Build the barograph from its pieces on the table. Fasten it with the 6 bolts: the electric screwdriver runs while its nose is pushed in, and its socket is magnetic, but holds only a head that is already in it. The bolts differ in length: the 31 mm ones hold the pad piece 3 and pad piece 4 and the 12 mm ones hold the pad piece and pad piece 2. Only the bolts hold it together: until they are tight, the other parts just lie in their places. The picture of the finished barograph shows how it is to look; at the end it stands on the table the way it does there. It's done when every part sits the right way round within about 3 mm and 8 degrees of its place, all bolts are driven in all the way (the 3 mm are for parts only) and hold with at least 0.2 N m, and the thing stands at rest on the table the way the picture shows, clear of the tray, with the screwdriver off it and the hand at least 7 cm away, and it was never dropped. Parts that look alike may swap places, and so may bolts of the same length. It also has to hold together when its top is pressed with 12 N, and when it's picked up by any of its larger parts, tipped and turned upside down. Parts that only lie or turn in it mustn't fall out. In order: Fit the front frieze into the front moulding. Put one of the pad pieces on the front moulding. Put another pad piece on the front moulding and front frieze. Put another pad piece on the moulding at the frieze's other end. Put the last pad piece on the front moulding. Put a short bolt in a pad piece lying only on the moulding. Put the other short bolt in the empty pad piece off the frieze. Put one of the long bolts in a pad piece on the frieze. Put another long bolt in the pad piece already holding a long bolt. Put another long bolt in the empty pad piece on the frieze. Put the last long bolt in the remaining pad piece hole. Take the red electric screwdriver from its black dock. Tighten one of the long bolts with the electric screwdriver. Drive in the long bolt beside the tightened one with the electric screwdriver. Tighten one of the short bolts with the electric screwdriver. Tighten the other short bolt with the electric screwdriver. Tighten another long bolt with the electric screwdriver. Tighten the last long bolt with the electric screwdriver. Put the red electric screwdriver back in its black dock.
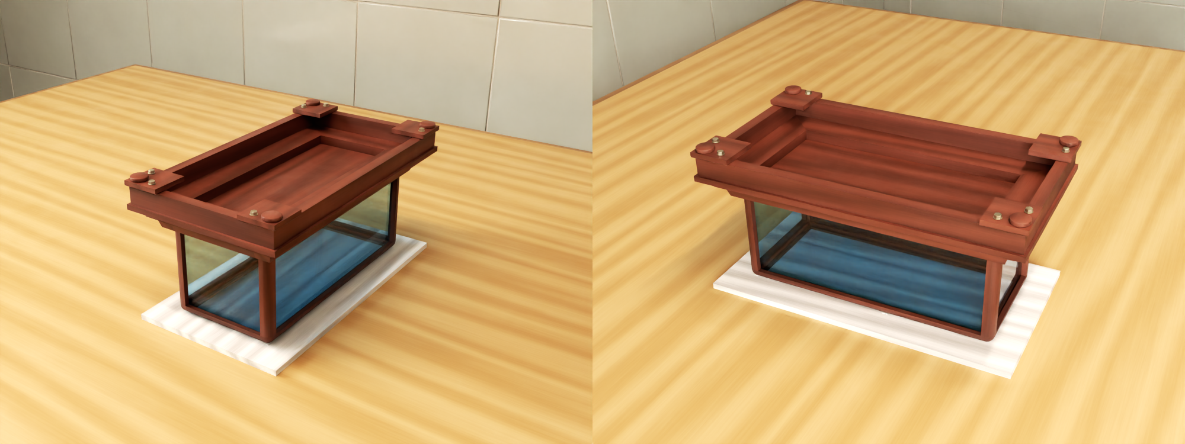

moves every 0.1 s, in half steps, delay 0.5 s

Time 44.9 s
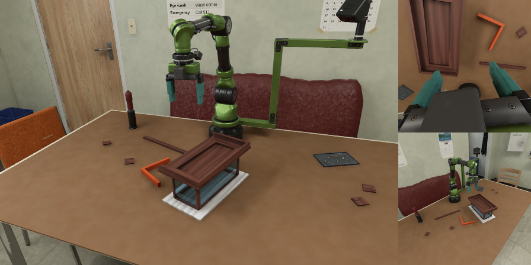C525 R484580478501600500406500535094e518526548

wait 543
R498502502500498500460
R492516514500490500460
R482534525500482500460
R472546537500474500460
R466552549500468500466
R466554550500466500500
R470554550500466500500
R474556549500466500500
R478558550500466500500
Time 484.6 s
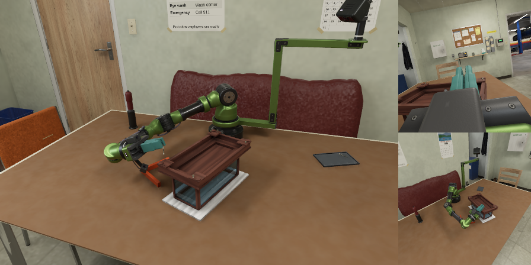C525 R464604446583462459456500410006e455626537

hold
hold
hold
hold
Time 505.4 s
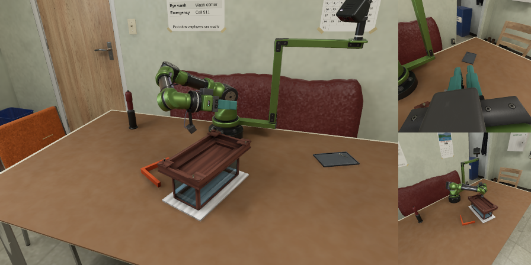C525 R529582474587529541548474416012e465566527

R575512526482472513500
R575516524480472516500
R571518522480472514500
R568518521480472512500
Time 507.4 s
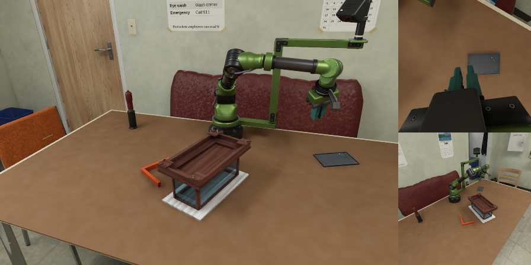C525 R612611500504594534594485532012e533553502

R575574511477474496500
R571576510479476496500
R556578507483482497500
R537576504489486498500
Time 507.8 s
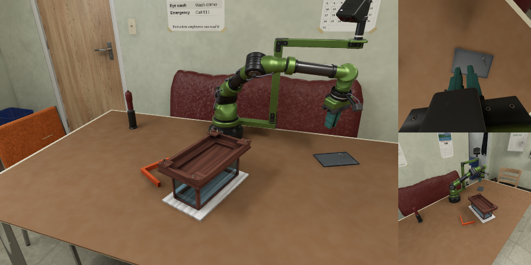C525 R628624504498599516584493553012e550558503

R516566499
R504548497
R500524498e498516490
R498506500
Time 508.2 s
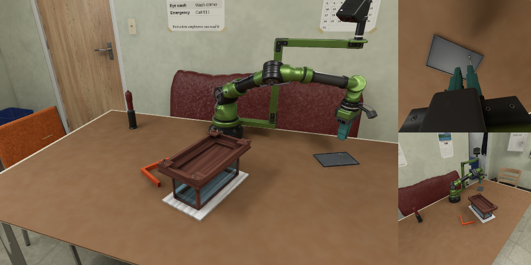C525 R641638506499600503575499566012e566567506

hold
hold
hold
hold
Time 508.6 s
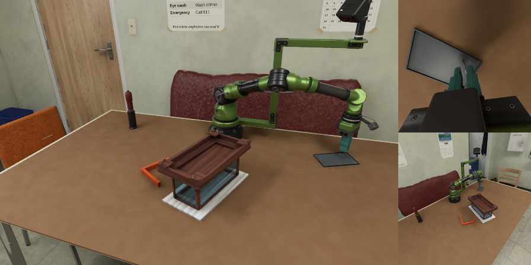C525 R643649506499600501573500569012e569572505

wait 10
R500508498498500498500
R501522496498498498500
R501528496
R502524500
R500518500
R498512500
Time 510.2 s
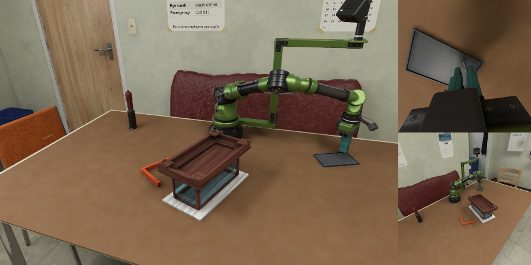C525 R643650506500600500573500568012e568572505

R500508500
R500504500
R500504500500500500488
hold
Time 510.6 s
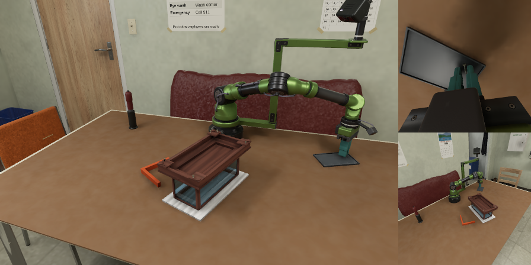C525 R643654506500600500572500569012e569575504

hold
hold
hold
hold
R500502500
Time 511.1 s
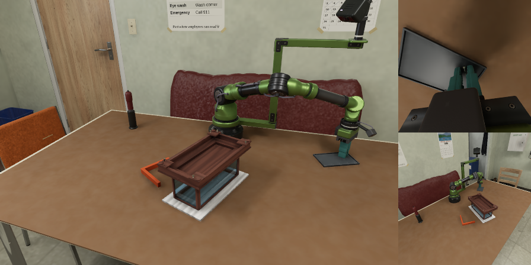C525 R643655506500600500572500569012e569575504

R500494500
R500484500
R498474502
R498470502
R498482502
hold
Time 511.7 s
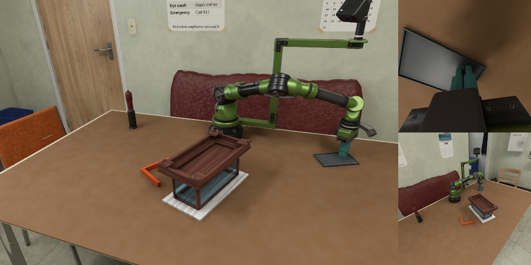C525 R643655506500600500572500569006e569575504

hold
hold
hold
hold
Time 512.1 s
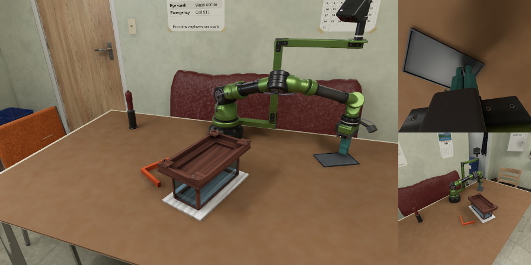C525 R643650506500600500572500569006e568572505

R492498489500506500500
R481498473500514500500
R476504466500518500500e479504483
R478510469502518502500
R486516480502512502500
R494520491500506500500
R498518498
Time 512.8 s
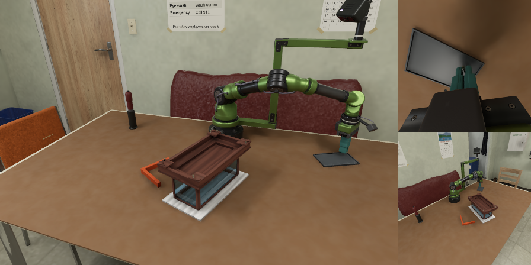C525 R642650504500600500575500567006e566571504

R498514500
R500508500
R500506500
hold
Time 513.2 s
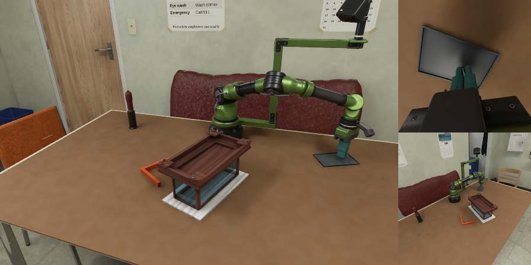C525 R638652499499600501581500558006e564573501

R500504500
hold
hold
hold
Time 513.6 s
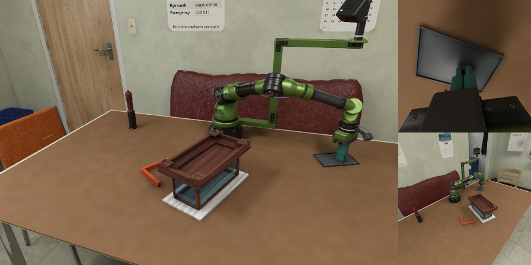C525 R638655499500600501582500558006e564574501

hold
hold
R500502500500500500515
R500502500500500500505
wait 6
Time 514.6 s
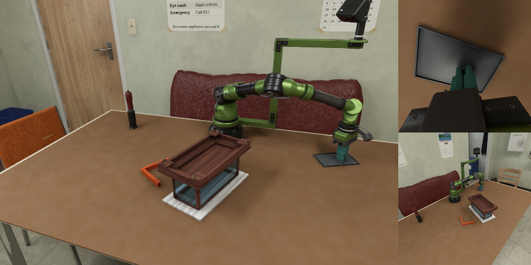C525 R638655499500600501582500558009e564574501

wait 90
R500498500
R502488500
R500474502
R497460507
R490458514502500502500
R484466523
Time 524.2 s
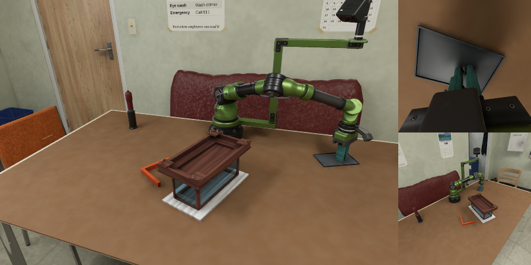C525 R638655499500600501582500558011e564574501

R484486523
R492514510
R498526500e503518491
hold
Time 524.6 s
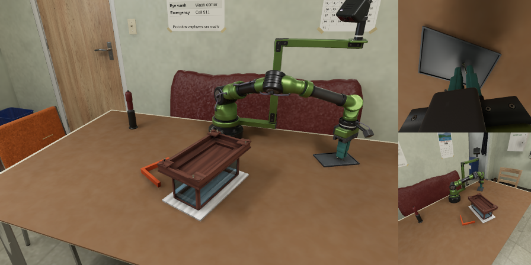C525 R637648500499600501582500558011e562570502

hold
R500500500
hold
hold
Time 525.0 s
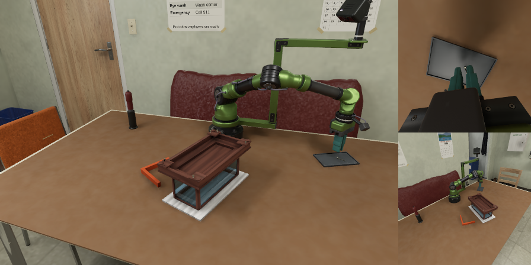C525 R635648503499600501582500558011e561569501

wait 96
R500498500
R500490500
R500482502
R497482505
R495490505500502502500
R494510503
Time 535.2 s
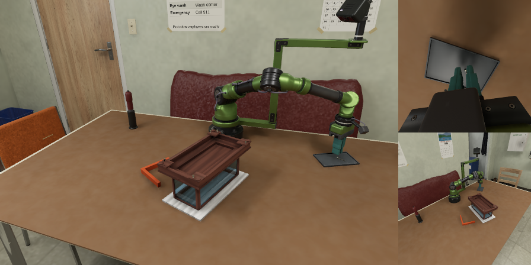C525 R635649503499600502582500558011e561570501

R498526500500500500500
R500520500
hold
hold
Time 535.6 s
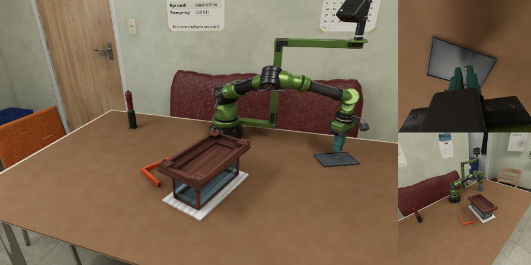C525 R634646504499600502582500557011e560567502

hold
hold
hold
hold
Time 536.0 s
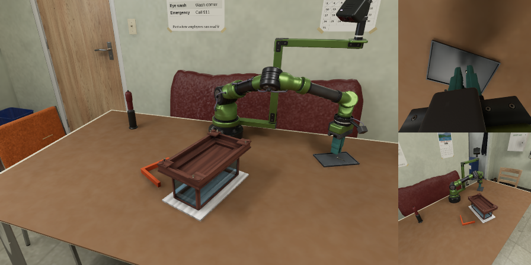C525 R634649504498600502582500557011e561569501

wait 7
R500502500
R500510498500496500500
R501522496500492498500
R502524498500490498500
R500520500
R502516500500498500500
R502514500
R500508502
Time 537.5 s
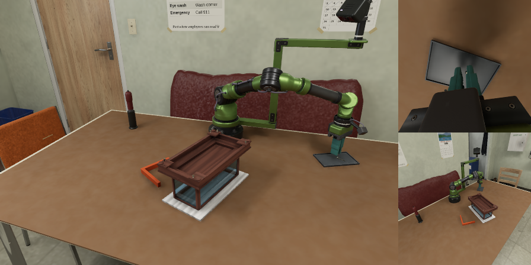C525 R634653503499600502580500560011e561570501

R500506502500500500489
hold
hold
hold
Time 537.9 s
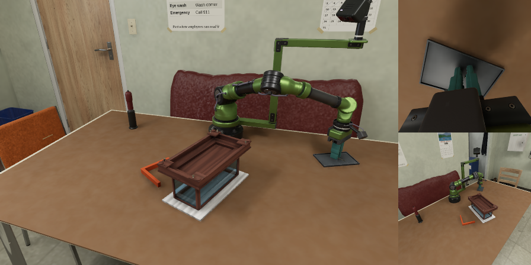C525 R634655503499600501579500562012e562572500

hold
hold
hold
R500502502
R500492502
